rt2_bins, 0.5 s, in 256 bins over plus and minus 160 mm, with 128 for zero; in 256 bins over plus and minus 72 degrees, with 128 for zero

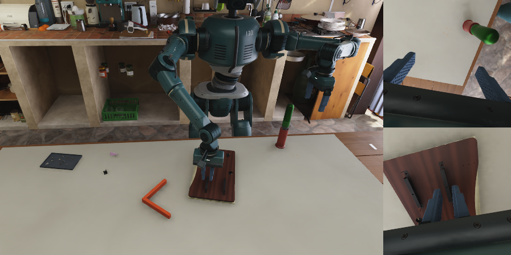R 540 -164 818, 0 1 -100, -25 -97 -1, 19. L 372 299 1048, 0 0 -100, -100 1 0, 108. Base. Camera 1274 -316 1543, -83 10 -55, 10 99 2

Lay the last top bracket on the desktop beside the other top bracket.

0 125 118 143 128 128 132 163 128 128 128 128 128 128 6 128 128 128
